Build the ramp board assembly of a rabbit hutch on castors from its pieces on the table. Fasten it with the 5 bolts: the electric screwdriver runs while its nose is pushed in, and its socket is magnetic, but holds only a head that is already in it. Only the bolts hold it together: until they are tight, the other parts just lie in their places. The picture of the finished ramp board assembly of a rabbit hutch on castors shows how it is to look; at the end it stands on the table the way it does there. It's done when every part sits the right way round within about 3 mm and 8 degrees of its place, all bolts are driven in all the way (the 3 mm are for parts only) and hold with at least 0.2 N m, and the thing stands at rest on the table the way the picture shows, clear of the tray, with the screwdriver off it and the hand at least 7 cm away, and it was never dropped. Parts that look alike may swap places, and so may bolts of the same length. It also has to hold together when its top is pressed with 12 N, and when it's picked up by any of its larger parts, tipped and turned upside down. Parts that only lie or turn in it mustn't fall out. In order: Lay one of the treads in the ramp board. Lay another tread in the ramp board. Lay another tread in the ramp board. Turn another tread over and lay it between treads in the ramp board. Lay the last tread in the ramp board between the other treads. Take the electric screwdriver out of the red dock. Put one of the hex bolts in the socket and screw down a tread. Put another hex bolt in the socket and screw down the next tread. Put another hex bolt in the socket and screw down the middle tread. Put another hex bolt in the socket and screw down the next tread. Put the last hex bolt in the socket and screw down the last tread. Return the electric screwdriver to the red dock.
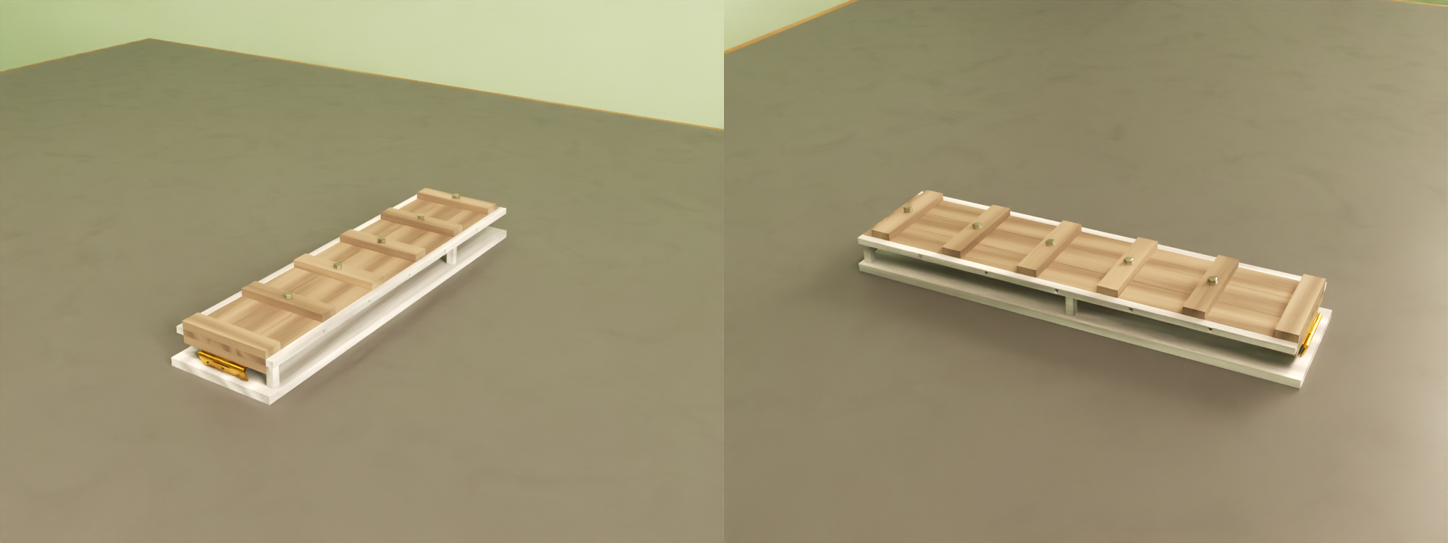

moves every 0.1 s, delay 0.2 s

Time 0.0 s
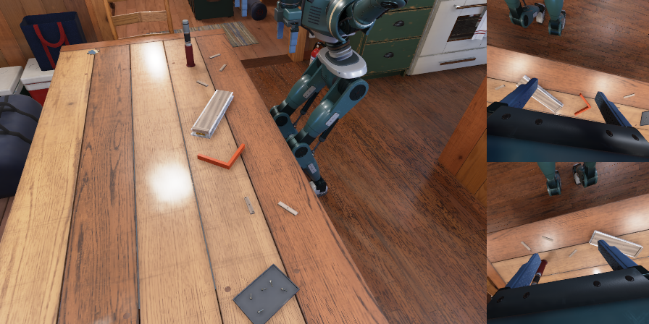C544 R498623612501600501525501403110e511573686 L538623527499600500525500403110e606570494

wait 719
R500501500 L500501500
hold
Re498494501 Le499493498
Re497489501 Le498488497
Re496488501 Le498487496
Re496490501 L500501500e498489496
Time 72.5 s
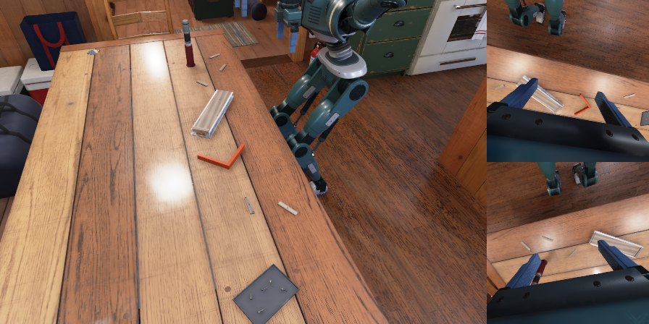C544 R498624612501600501525501403110e511572686 L538624527499600500525500403110e606569494

R500500500
R500499500e498493500 L500499500e499493498
hold
hold
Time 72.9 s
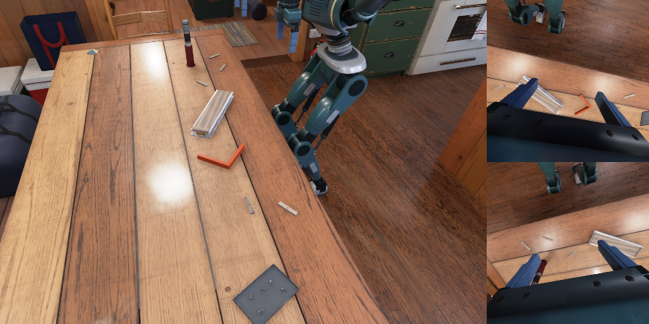C544 R498624612501600501525501403110e509568686 L538624527499600500525500403110e605564493

hold
hold
hold
L500500500
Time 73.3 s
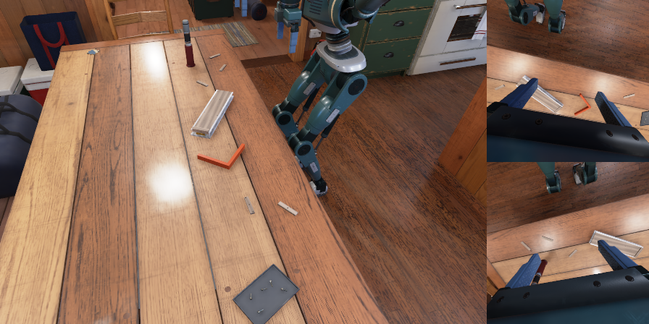C544 R498624612501600501525501403110e509566686 L538624527499600500525500403110e605563492

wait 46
R499503501500502500460
R497508504500508500460
R494516508500515500460
R490525512500523500460
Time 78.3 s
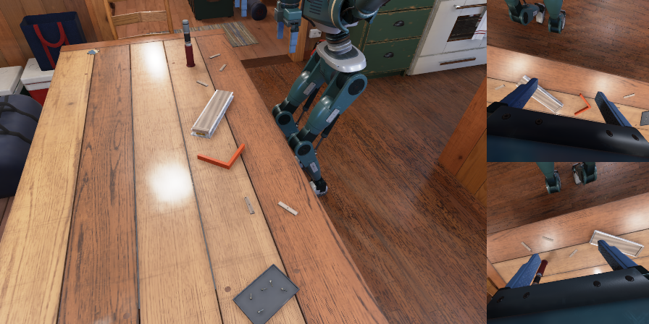C544 R498624613501600501522501403106e509567687 L538624527499600500525500403110e605563492

R488532514500529500460
R488535516500532500460e499508510
R488536516500533500460
R488535515500533500462
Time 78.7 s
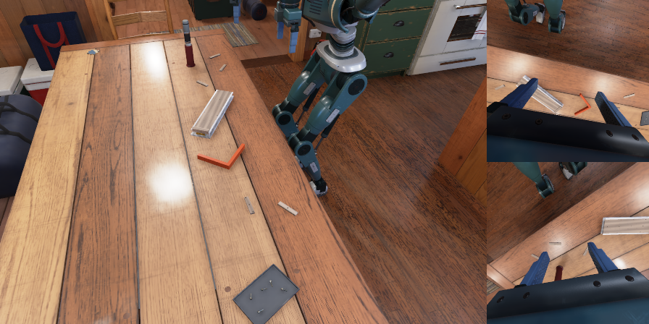C544 R494636618501600501486501401070e508570690 L538624527499600500525500403110e605563492

R487535515500533500500
R487536516500534501500
R487536517500534501500e498510505
R487535516500533500500
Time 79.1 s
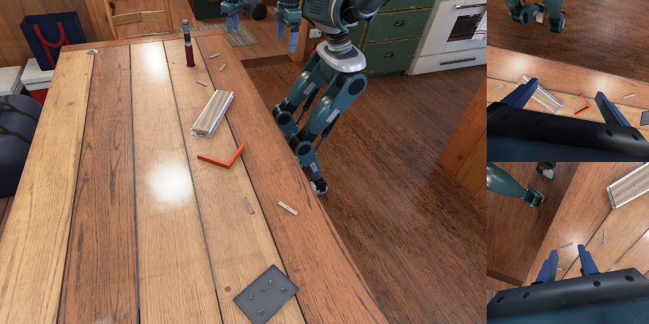C544 R488651624502600501440502420034e507575693 L538624527499600500525500403110e605563492

R487534515500533500500
R487535516500533500500e496522507
R487534516500533500500
R487535517500533500500e497525508
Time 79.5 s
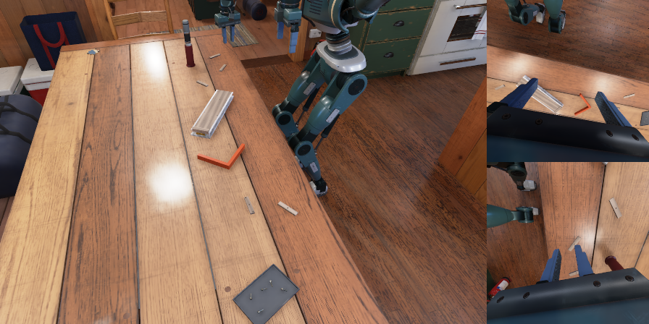C544 R483667631502600500409502459027e506580695 L538624527499600500525500403110e605563492

R487535516500532501500e497528508
R487537516500533501500
R489538514500529500500
R493538509500519500500e497525499
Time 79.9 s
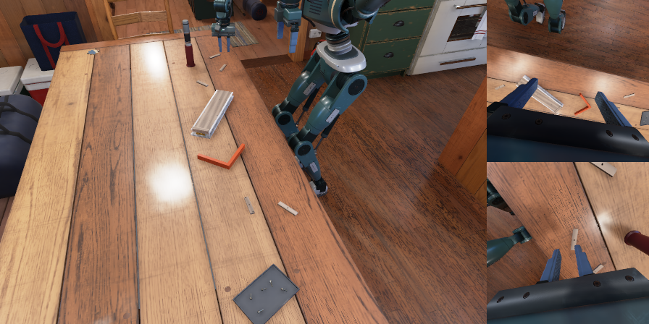C544 R477682638502600499400502508027e504591699 L538623527499600500525500403110e605563492

R496536505500511501500e498528498 Le500500500
R498531502
R499525500500501500500
R500517499
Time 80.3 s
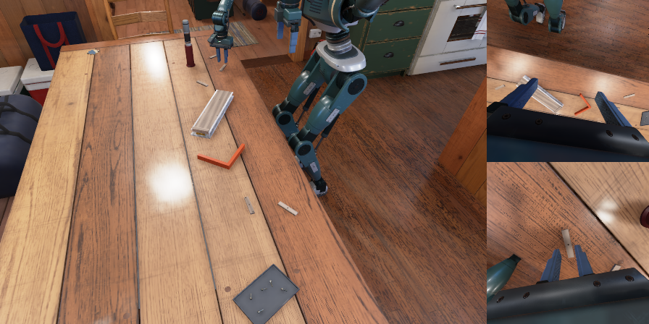C544 R474699642502600499406502534027e503602698 L538624527499600500525500403110e605563492

R500510500
R500504500
R500501500
hold
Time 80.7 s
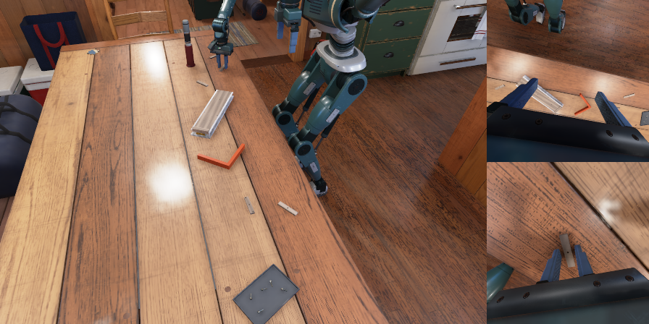C544 R474705642502600499406502534027e502607696 L538623527499600500525500403110e605563492

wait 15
R500501500
R501501500500500500495
hold
R500500501500500500495
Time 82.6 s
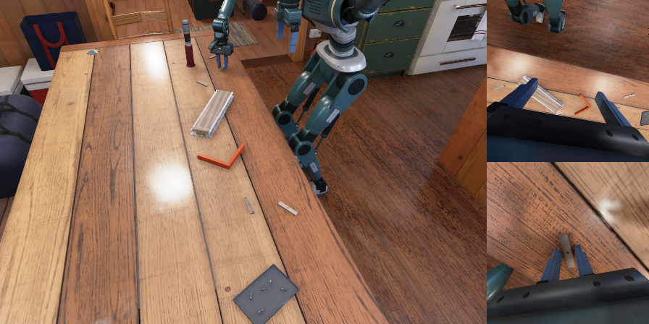C544 R474705642502600499406502534027e502608696 L538624527499600500525500403110e605563492

hold
R500500500500500500495
hold
R500500500500500500496
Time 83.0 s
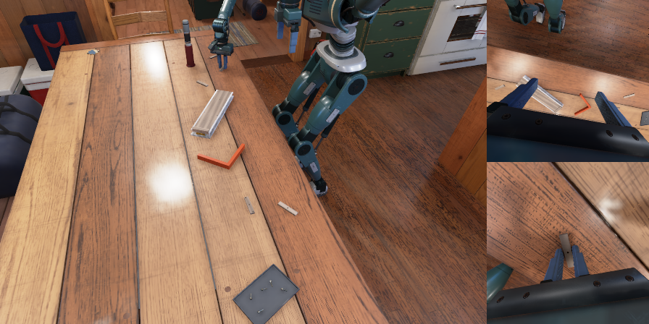C544 R474705642502600499406502534015e502608697 L538624527499600500525500403110e605563492

hold
R500500500500500500496
R500500500500500500505
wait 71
R500499500
R500492500
R500482499
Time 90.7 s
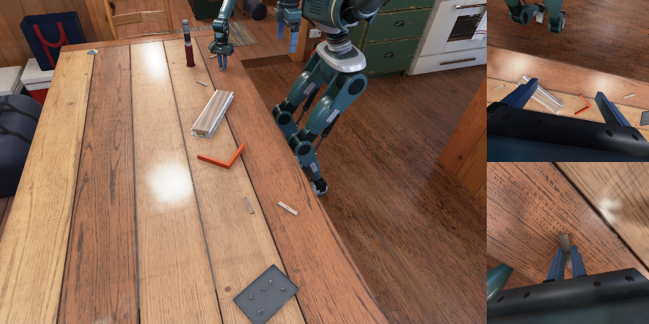C544 R474705642502600499406502534014e502608697 L538624527499600500525500403110e605563492

R500471496500503500500
R501466489500507500500
R502472474500516500500
R502483459500525500500
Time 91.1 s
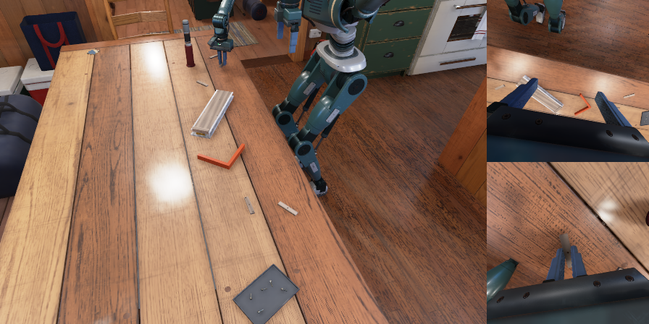C544 R474698641502600499406502535014e503604698 L538624527499600500525500403110e605563492

R503491450501530500500
R503495448500531500500e489498455
R504497447500532501500 Le500500500
R503497447499533501500
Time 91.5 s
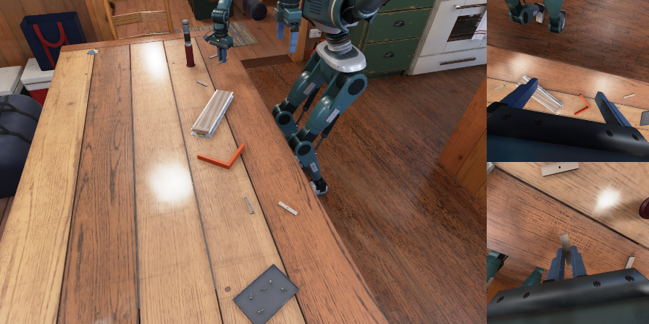C544 R475689626501600499423502564014e500601688 L538624527499600500525500403110e605563492

R504498449499532500500e498504455
R503496448500532500500
R504497448500532501500
R503498448500532501500
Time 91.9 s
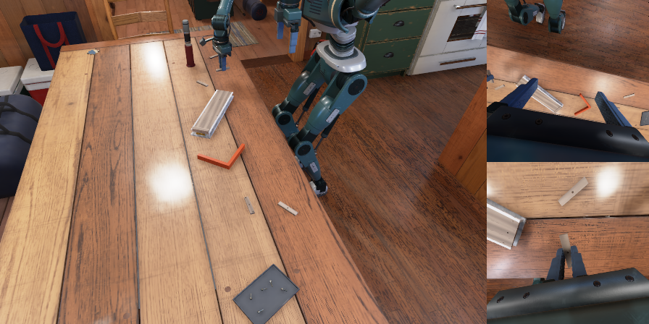C544 R476688603501600498462502592014e497602668 L538623527499600500525500403110e605563492

R502499449500532501500
R502503452499530501500
R502514468499520501500
R501525485499510500500
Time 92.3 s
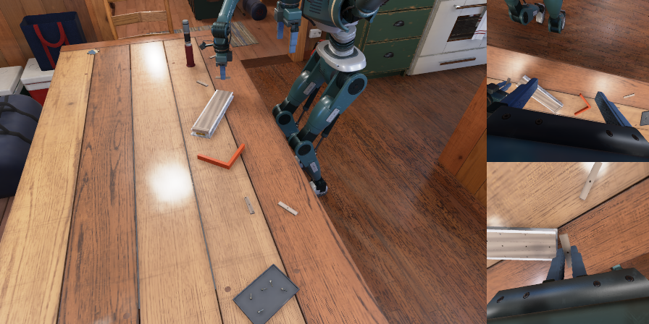C544 R477687581500600499509501600014e501605646 L538624527499600500525500403110e605563492

R500525496
R499518500
R499509500
R500503500
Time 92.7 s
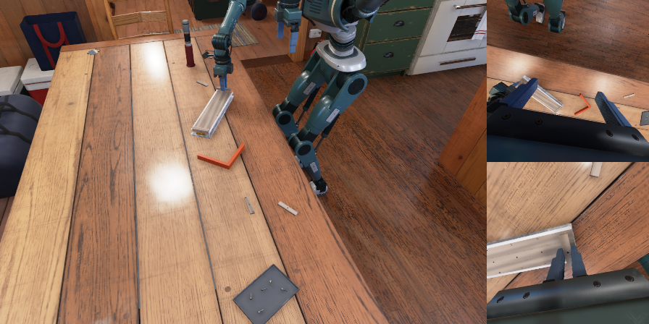C544 R478696572500600499529501596014e506613636 L538624527499600500525500403110e605563492

hold
hold
hold
hold
hold
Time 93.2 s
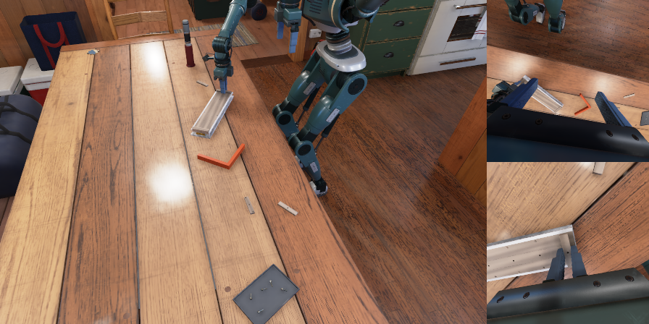C544 R478698572499600499528502596014e506614635 L538624527499600500525500403110e605563492

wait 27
R500501500501500500500
R500502500503500500500
R500503500
R501503500
R500502501
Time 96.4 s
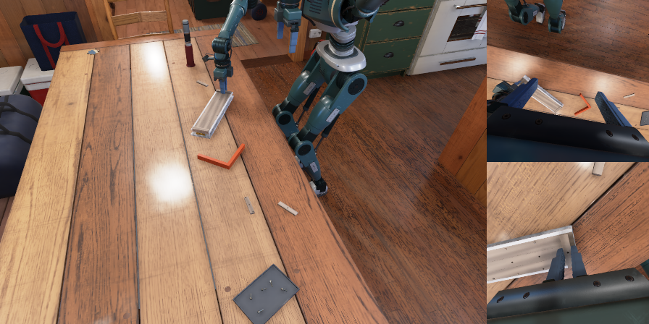C544 R478698572500600501528499596014e507615634 L538624527499600500525500403110e605563492

R500502500
hold
hold
hold
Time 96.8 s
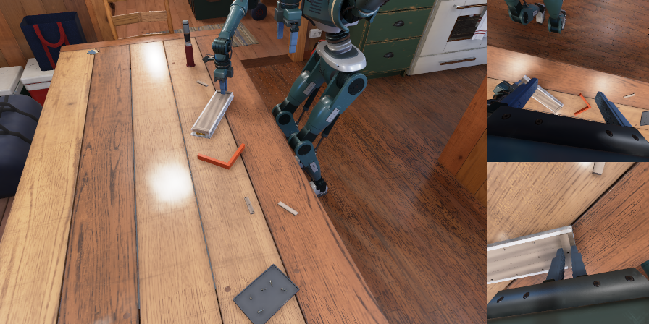C544 R478699572500600501528499596014e507616633 L538623527499600500525500403110e605563492

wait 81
R500501500500500500514
R500501500500500500512
hold
hold
R500498500
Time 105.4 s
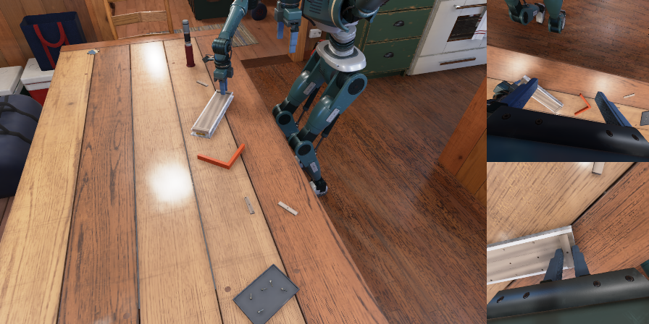C544 R478699572500600501528499596024e507616633 L538623527499600500525500403110e605563492

R500490500
R500480503
R502471511500497500500
R505467522500492500505
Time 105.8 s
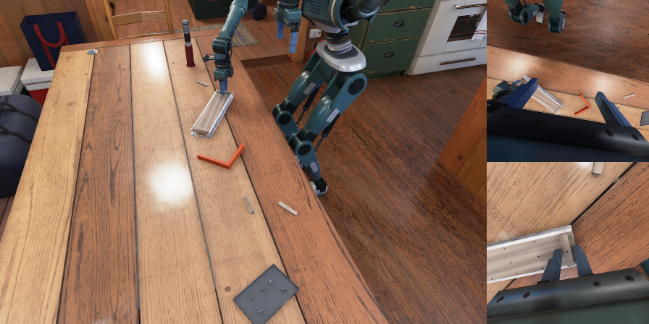C544 R478697572500600501528499596026e507614634 L538624527499600500525500403110e605563492

R508470534500488500500
R509475543500485500500
R507482549500484499497
R502488551500484499500e495481549
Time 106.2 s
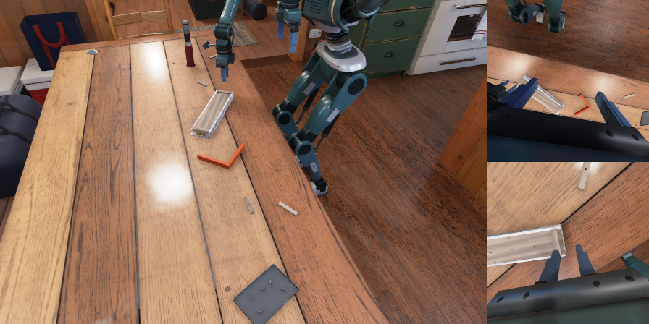C544 R480684580499600501518499598031e501603647 L538624527499600500525500403110e605563492

R497493552500485499500
R494497552500485499500
R492500552500486499500
R492502553501486499500
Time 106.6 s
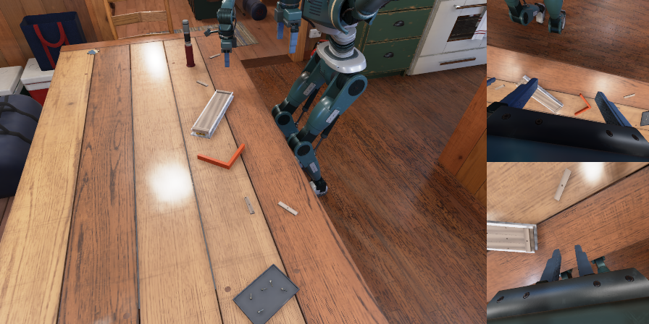C544 R481678602499600500495500600028e498594669 L538624527499600500525500403110e606564493

R492501552501486499500
R491502552500486499500
R491503551500487499500e513499540
R489505551500487500500
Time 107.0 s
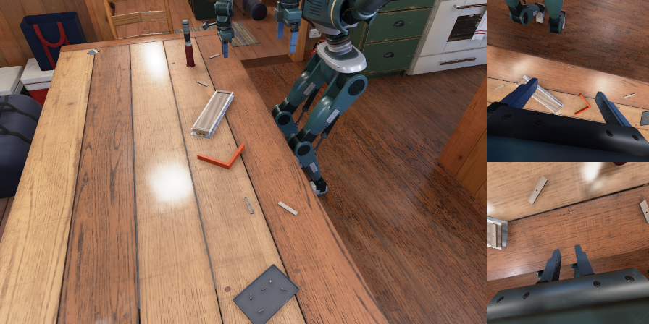C544 R478678625500600500473500596028e501594689 L538623527499600500525500403110e605564493

R486508549500488500500
R484511549500488500500
R482513548500489500500
R481516547500490500500
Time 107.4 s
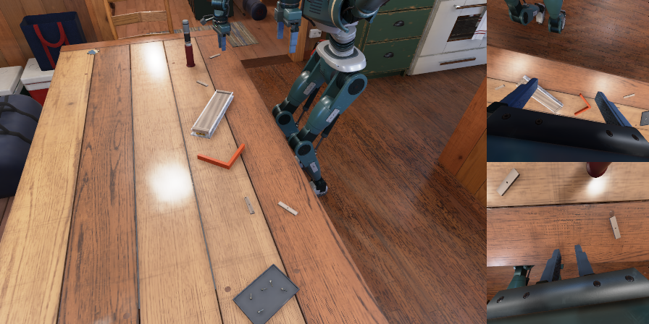C544 R473681646500600499455501589028e507595706 L538624527499600500525500403110e605563492

R481517546500490500500
R483520541500491500500
R487527530500494500500e500510501
R493532516501496500500
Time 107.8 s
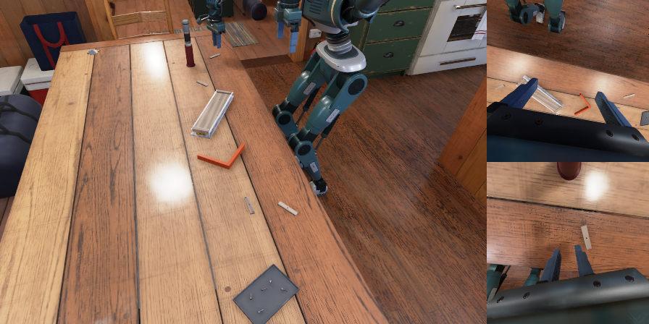C544 R465687667501600498442502581028e512599715 L538624527499600500525500403110e605563492

R497531506
R500526502
R500517500
R500511500
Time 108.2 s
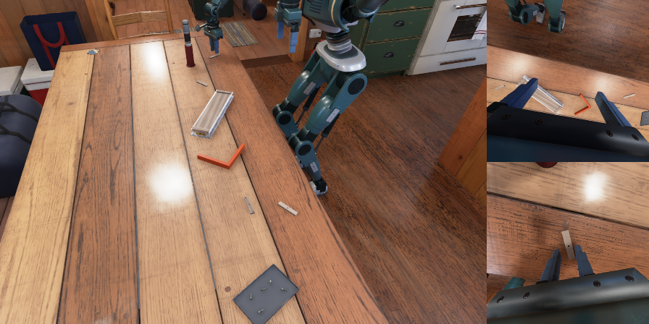C544 R461700676501600499436502577028e511605714 L538624527499600500525500403110e605562492

hold
hold
hold
hold
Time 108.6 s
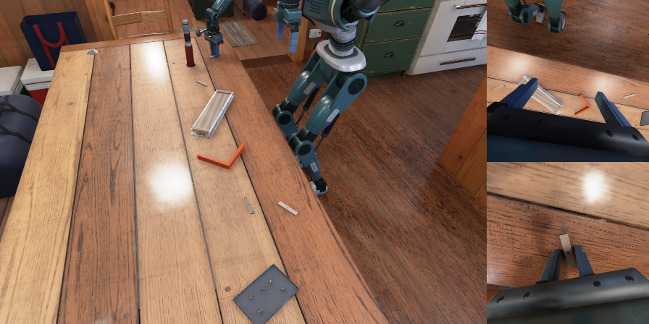C544 R461705676501600499436501577028e511607713 L538624527499600500525500403110e605562492

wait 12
R500501500
hold
R500501500
R500501500500500500495
hold
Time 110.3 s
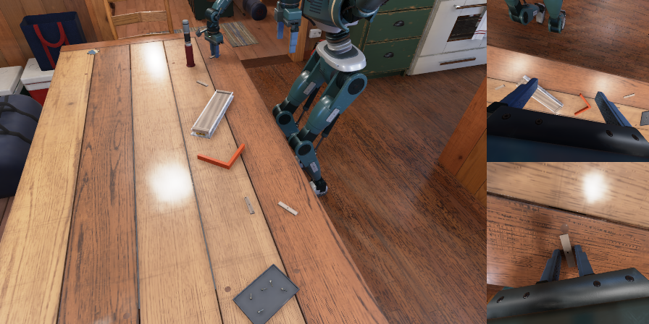C544 R461705676501600499436501577028e511607713 L538624527499600500525500403110e605562492

R500500500500500500495
R500500500500500500495
hold
R500500500500500500495
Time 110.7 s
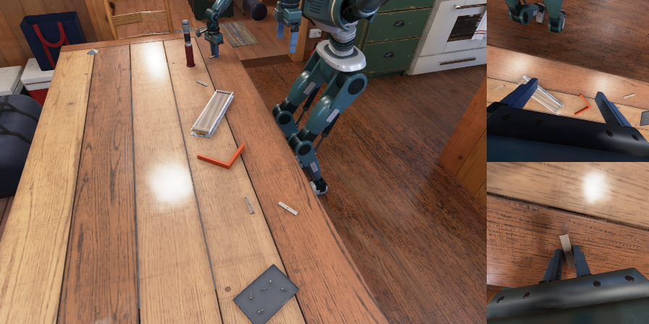C544 R461706676501600499436501577018e511608712 L538624527499600500525500403110e605562492

hold
R500500500499500500496
hold
R500500501500500500496
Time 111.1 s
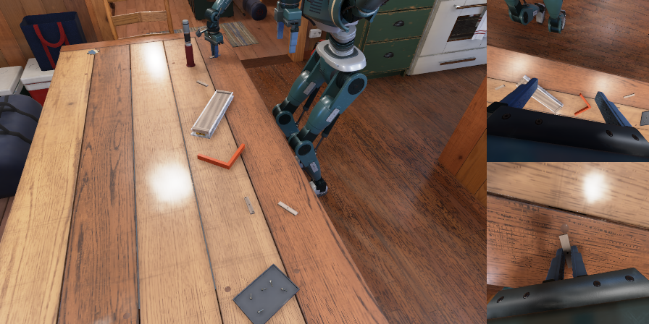C544 R461705676501600499436501577014e511608712 L538624527499600500525500403110e605562492

R500500500500500500505
R500500500
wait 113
R500497500
R500489500
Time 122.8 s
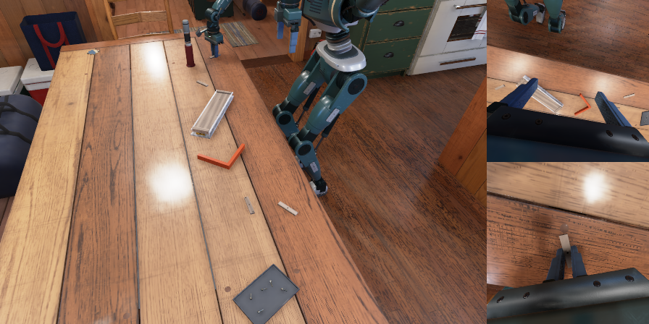C544 R461705676501600498436502577014e511608713 L538624527499600500525500403110e605562492

R501479499500501500500
R505469497500503500500
R512466492500509500500
R525474482500518499500
